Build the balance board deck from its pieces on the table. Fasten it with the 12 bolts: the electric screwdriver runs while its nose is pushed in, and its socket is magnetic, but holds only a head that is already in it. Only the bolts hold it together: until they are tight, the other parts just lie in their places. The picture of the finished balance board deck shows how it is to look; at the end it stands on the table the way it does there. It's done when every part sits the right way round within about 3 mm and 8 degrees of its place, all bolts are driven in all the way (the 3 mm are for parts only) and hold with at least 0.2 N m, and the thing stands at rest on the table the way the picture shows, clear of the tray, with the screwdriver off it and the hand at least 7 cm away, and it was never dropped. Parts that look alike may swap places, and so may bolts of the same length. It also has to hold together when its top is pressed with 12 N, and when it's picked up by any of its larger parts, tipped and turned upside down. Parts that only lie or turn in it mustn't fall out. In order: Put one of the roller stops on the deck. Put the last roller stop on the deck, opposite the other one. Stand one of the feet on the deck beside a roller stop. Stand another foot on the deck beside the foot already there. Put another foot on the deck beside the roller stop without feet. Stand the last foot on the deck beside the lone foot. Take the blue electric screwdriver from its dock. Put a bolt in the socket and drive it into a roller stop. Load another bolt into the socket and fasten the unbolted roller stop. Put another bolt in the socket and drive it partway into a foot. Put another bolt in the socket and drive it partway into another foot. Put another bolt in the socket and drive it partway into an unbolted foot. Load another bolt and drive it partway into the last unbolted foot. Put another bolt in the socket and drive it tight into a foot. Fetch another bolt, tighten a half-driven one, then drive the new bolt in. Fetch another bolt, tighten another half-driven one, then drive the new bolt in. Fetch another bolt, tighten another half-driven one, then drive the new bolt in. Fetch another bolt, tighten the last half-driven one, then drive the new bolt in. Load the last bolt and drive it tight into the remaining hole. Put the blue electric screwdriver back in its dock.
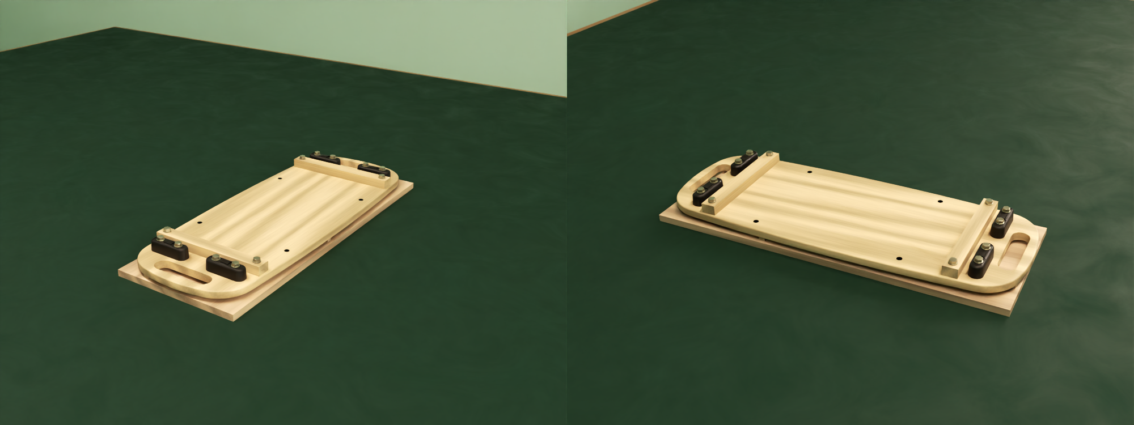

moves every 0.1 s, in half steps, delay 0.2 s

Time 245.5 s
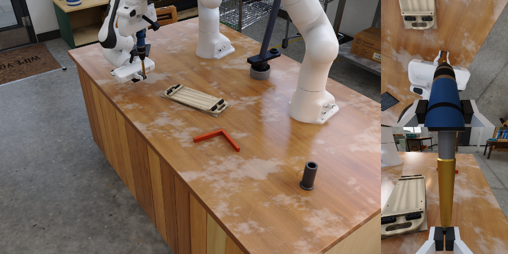C537 R445703611569514429428501431002e456600704 L445658611500600498443498418037e561590582

L500494503
L500502503
L500506500500496500500
L500504500500488500500
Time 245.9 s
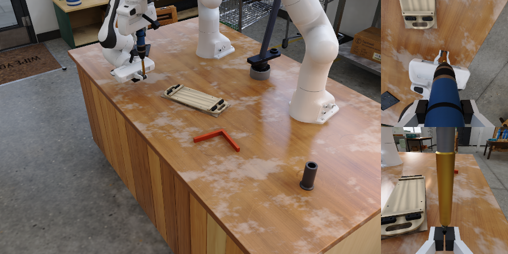C537 R445703611569514429428501431002e456600704 L445657612500600498443498418037e561590582

L500500500500470500500
L500500500498452501500
L500502500498440501500
L500500500500434500500
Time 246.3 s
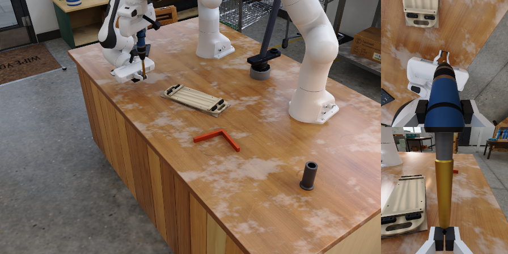C537 R445703611568514429428501431002e456600704 L445658612500600498453498412037e561590583

L499500498500432500500
L500500500500432500500
L500500500500434500500
L502500499500434500500
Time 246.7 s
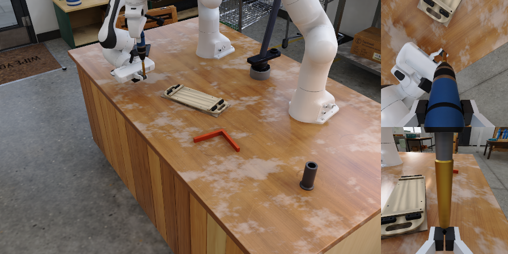C537 R445704611569514429428501431002e456601704 L445658611501600498500498400037e561590584

L500498500500446500500
L500498500500462500500
L500498500500480500500
hold
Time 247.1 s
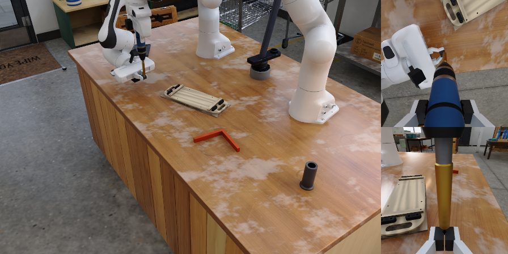C537 R445703611569514429428501431001e456600704 L445658611501600498546498411037e562590586

hold
hold
L500498500500498500500
hold
hold
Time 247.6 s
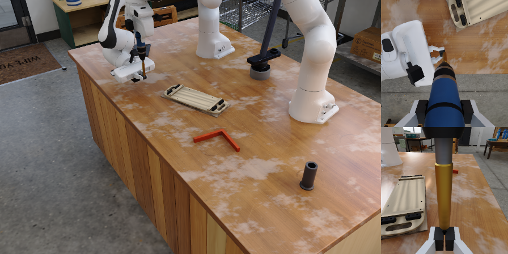C537 R445703611568514429428501431002e456600704 L445658611501600498554498416037e562590586

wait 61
R500500500500500500514
R500500500500500500512
hold
hold
hold
hold
hold
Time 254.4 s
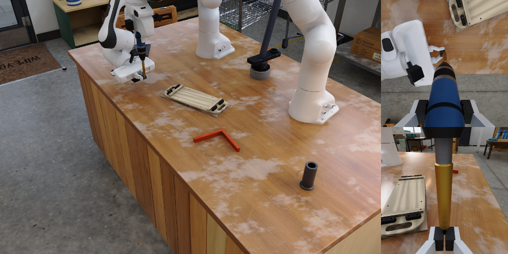C537 R445703611569514429428501431008e456600704 L445658611501600498555497416037e562590586

hold
R498500501
R493500505 L500494500
R486500512500500500496 L500488500
R474500526505498504500 L505484494500502500500
R463502541510496507500 L514482485500506500500
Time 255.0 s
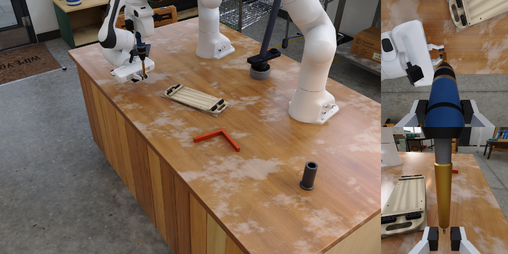C537 R444703611569514429428501431014e456601704 L445658611501600498555497416037e562590586

R455502557516490516500 L528484470500514500500
R450508568523484525500 L542490458500520500500
R441508576529478534500 L557498445500526500500
R437510587532476538500 L569508439500532500500
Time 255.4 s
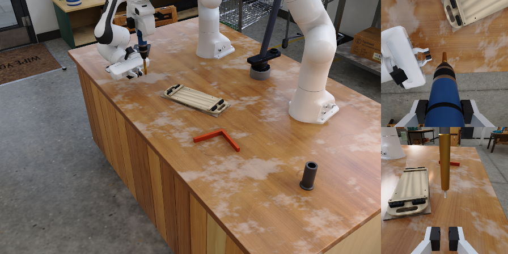C537 R437704620570523432430502428009e456598706 L448656608501600498550497413037e565586585

R437510591531472544500 L573512433500534500500
R442510591530466545500 L573512433500534497500
R449510590527458545500 L578510437500536497500
R454508594521452544500 L582512442499536498500
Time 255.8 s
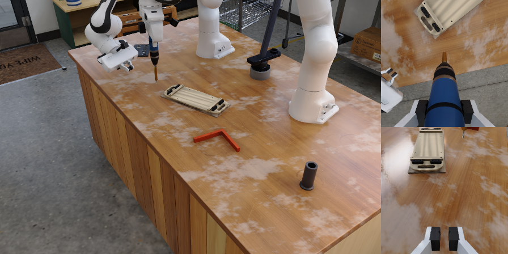C537 R424706637569555453443501418009e461592705 L462657595500600498528498404037e578575579

R461508594516446543500 L587514450499536498500
R466512593511440544500 L592518457499534498500
R471510587507436541500 L595514464500534500500
R476506583503434539500 L596512469499536498500
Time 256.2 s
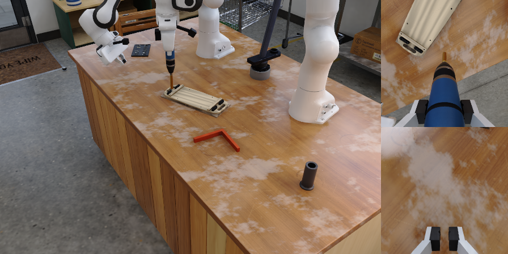C537 R414708657557580484473500404009e466587705 L479661583501600498501498400037e592568574

R486506576497432534500 L595510474499536498500
R495508570494430526500e526474523 L594510480500534497500e578490482
R503508567495428521500 L584514484500528497500
R510506562493426517500 L570520487499522498500
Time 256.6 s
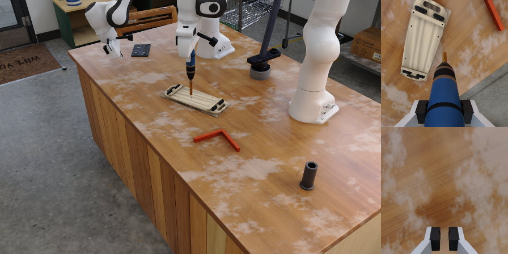C537 R409709675534594507521500402009e473581706 L500664576500600498473498404037e610563571

R514504558490426514500 L549524492499516498500
R514506558491428511500 L528524495500510500500
R515506556490428510500 L513522498
R516506557487428506500 L503516500
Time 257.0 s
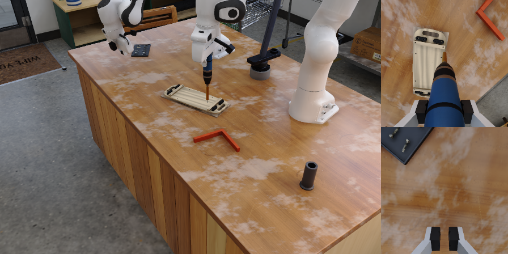C537 R411711689515598515570500428009e478576712 L515668574500600497456498410037e622562568

R518504556486430505500 L501510502
R519502555490430503500 L500504500
R521502551491428501500 L500500500
R524504547493428500500
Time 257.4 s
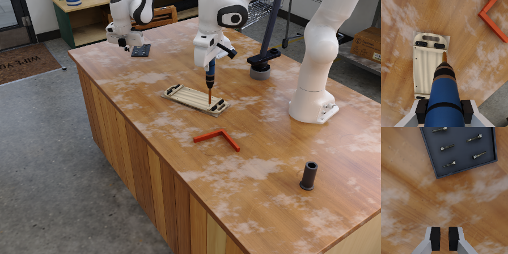C537 R414712702502599510597500475009e482573718 L517673574500600498455498411037e621562568

R528504546494426499500
R531504547496426498500
R531504547496428498500
R530504545495428496500
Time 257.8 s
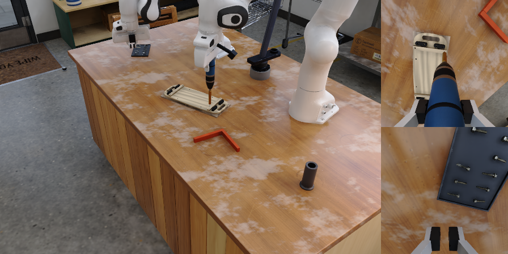C537 R420712713498600505595501531009e485571724 L517673574500600498455498411037e621562568

R530504545497428495500
R531502547498428497500
R531504547499428496500
R528504544499432496500
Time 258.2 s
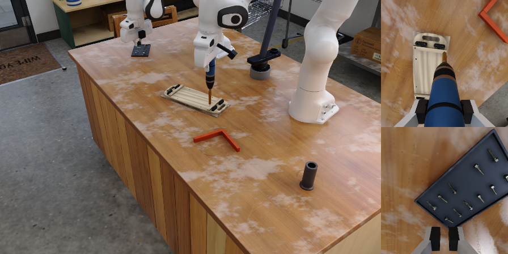C537 R426713723498600500564501577009e489570730 L517673574500600498455498411037e621562568

R525512536499442496500
R519518531499456496500
R514526520500472497500
R508526511500486500500
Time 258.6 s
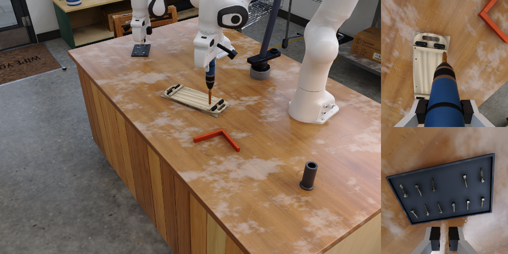C537 R431714732501600499518501598009e491570734 L517673574500600498455498411037e621562568

R505524504
R500518500500500500500
hold
R500502500
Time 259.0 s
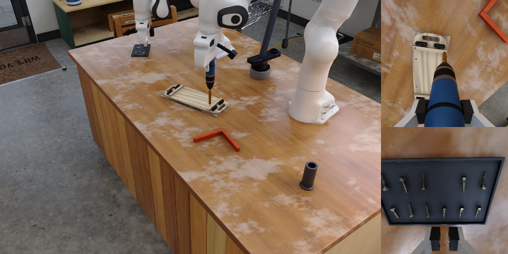C537 R433720735502600499504501600009e487573739 L517673574500600498455498411037e621562568

R500500500500500500500
hold
R500500500
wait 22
L498498501
L497500502
L497502502
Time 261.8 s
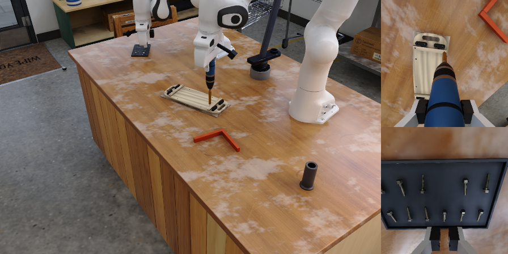C537 R433721735502600499504501600009e485574739 L517673574500600498455498411037e621562568

L498504501
L498504501
L498504501
L499504498
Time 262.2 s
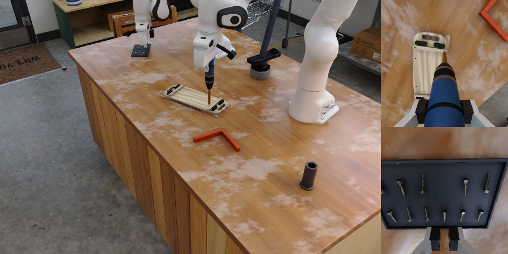C537 R433721735502600499504501600009e485573739 L516674574500600498455498411037e619562568

L499506498
L500506500
L500504500
L500502500
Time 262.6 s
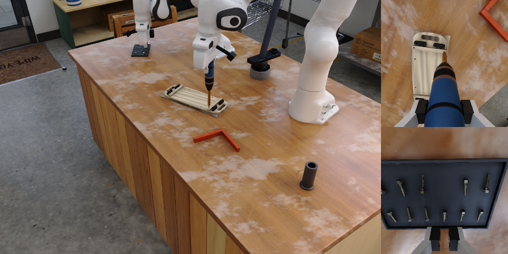C537 R433721735502600499504501600009e485573739 L516675574500600498455498411037e618562569

L500502500
L500502500
L500502500
L500502500
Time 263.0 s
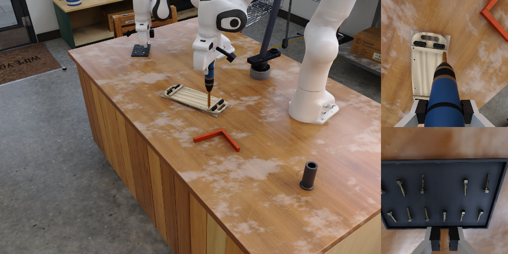C537 R433721735502600499504501600009e485573739 L516676574500600498455498411037e617562569

hold
hold
hold
hold
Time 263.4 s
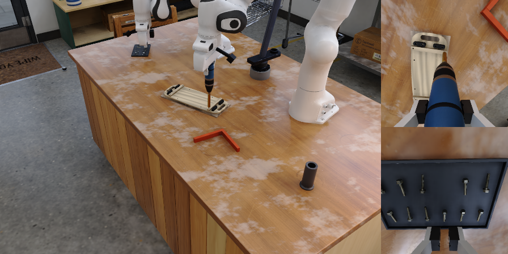C537 R433721735502600499504501600009e485573739 L516677574500600498455498411037e617562569

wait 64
R500502500
R500508500500502500500 L500500500
R500514500 L500504500
R502516499500502500500 L500504500
R502514499500502500500 L500506500
R500512500
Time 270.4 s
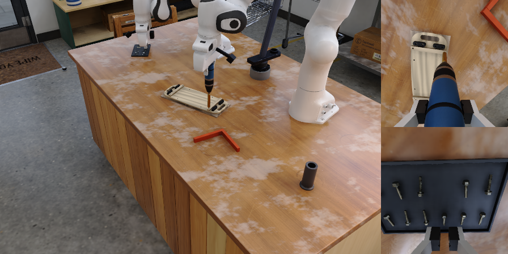C537 R433723735502600499505501600009e483575740 L516677574500600498455498411037e617562569

R500510500
R500506500
L503506500
hold
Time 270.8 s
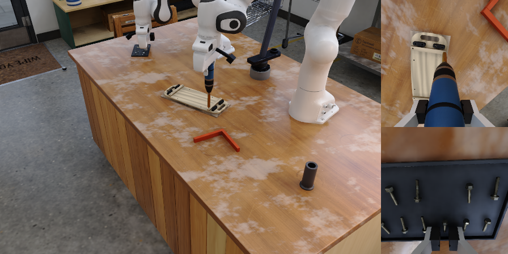C537 R434725735503600499506501600009e480576740 L516678574500600498455498411037e616562569

R500502500
hold
R500500500
hold
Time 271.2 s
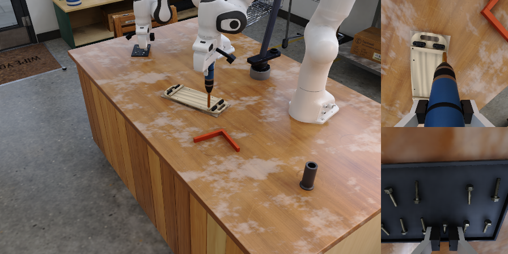C537 R433726735502600499506501600009e480577740 L516678574500600497455498411037e616562569

hold
hold
hold
L503506500
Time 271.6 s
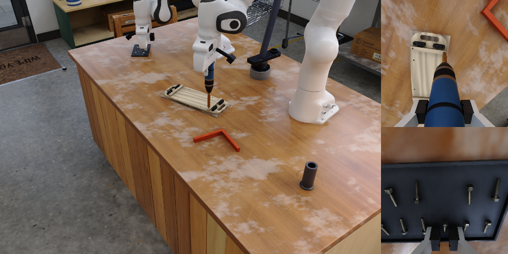C537 R433726735502600499506501600009e480577740 L516678574500600497455498411037e616562569

hold
hold
L502506499
L502508499
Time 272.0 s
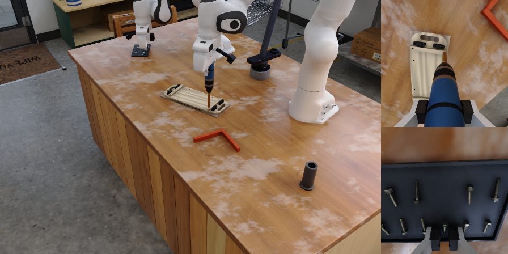C537 R433726735502600499506501600009e480577740 L516678574500600497455498411037e616562569

hold
hold
L503504500
L503502500
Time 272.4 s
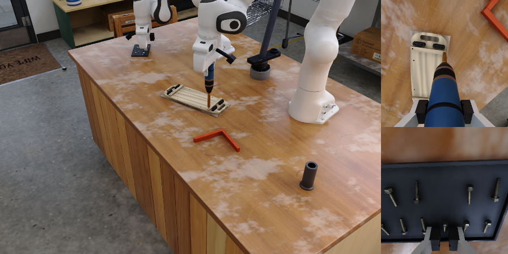C537 R433726735502600499506501600009e480577740 L516678574500600498455498411037e616562569

L503500500
L502500499
L502500499
hold
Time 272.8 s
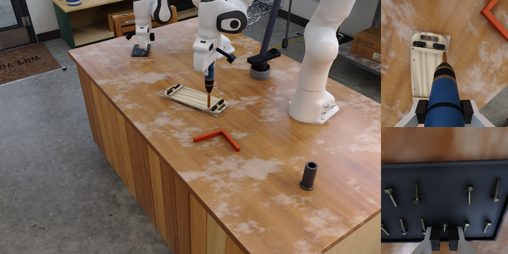C537 R433726735502600499506501600009e480577740 L516677574500600497455498411037e617562569

hold
hold
hold
hold
hold
L500500500
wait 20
L500498500
hold
hold
hold
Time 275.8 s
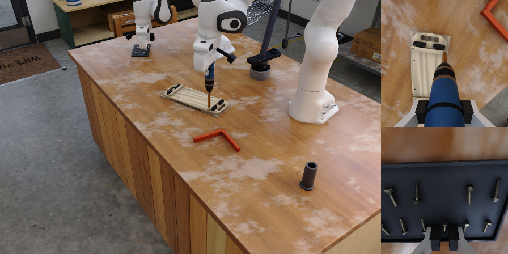C537 R433726735502600499506501600009e480577740 L516677574500600498455498411037e617562569

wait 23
L500498503
hold
L500498503
hold
L500498500
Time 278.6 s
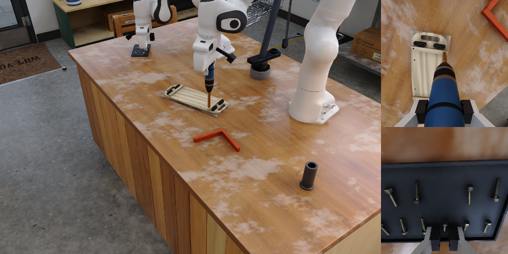C537 R433726735502600499506501600009e480577740 L516677574500600498455498411037e617562569

hold
L500498497
hold
hold
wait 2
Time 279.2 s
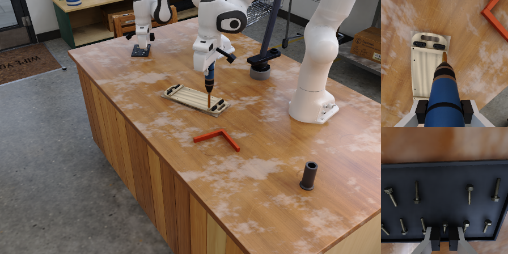C537 R433726735502600499506501600009e480577740 L516677574500600498455498411037e617562569

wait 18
L500500500
L500502500
L500504500
R500502500 L500506500
hold
hold
hold
hold
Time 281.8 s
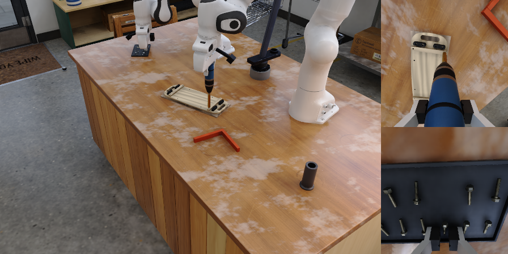C537 R433726735502600499506501600009e480577740 L516678574500600498455498411037e616562569

hold
hold
hold
L501506502
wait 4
L502506499
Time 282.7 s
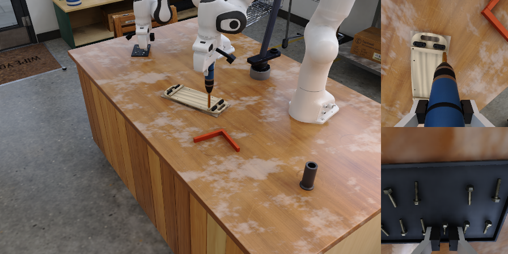C537 R433726735502600499506501600009e480577740 L516678574500600497455498411037e616562569

hold
hold
hold
L500506500
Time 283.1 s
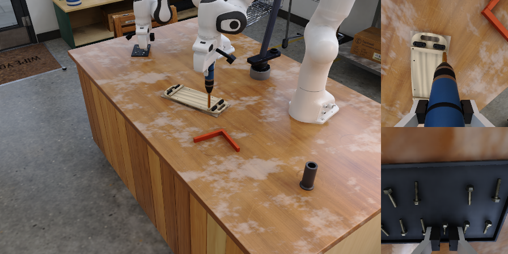C537 R433726735502600499506501600009e480577740 L516678574500600498455498411037e616562569

hold
hold
L502504499
L502502499
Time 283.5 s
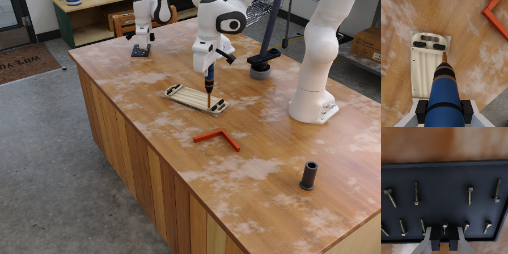C537 R433726735502600499506501600009e480577740 L516678574500600498455498411037e616562569

L502498499
L500498500
L500498500
L500496500
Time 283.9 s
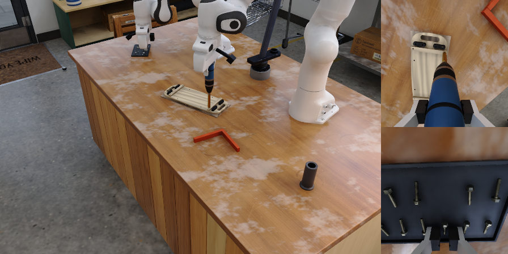C537 R433726735502600499506501600009e480577740 L516678574500600498455498411037e616562569

hold
hold
hold
hold
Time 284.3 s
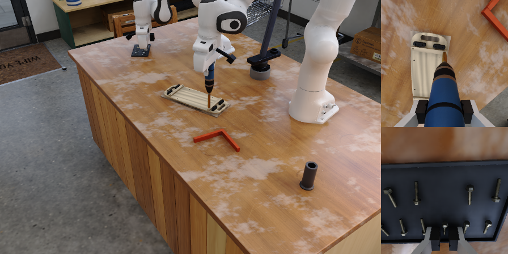C537 R433726735502600499506501600009e480577740 L516678574500600498455498411037e616562569

hold
hold
hold
hold
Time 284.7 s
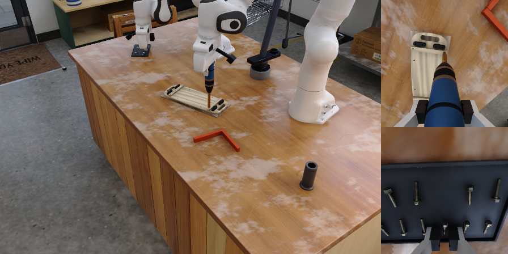C537 R433726735502600499506501600009e480577740 L516678574500600498455498411037e616562569

hold
hold
hold
hold
hold
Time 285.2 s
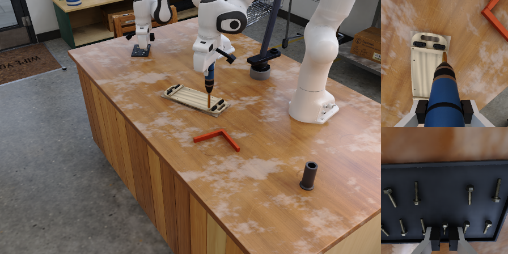C537 R433726735502600499506501600009e480577740 L516678574500600498455498411037e616562569

hold
hold
hold
hold
